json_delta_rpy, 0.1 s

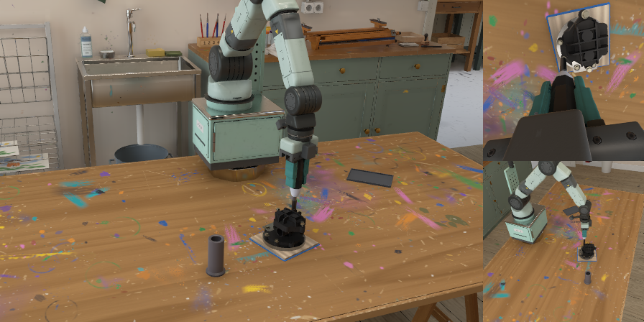R 451 2 163, 0 0 -100, 33 -94 0, 30. Camera 1626 -619 775, -86 34 -39, 35 94 4

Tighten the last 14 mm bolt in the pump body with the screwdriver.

{"arm": {"position": {"x": 7.6, "y": 3.1, "z": 3.0}, "grip": 0.00}}
